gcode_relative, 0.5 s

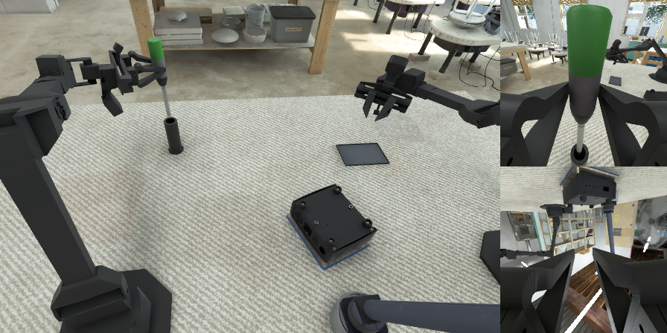R 450 -177 182, -77 64 -9, -64 -77 0, 22. L 555 381 278, 34 -93 -14, -94 -34 0, 32. Camera -121 261 625, 67 -13 -73, -14 -99 5

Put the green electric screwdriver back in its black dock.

T1 G91 G1 X0.0 Y0.0 Z-0.3 A0.0 B0.0 C0.0 S21.7
T2 G91 G1 X-1.2 Y-0.4 Z-30.4 A0.1 B0.0 C-0.3 S27.5
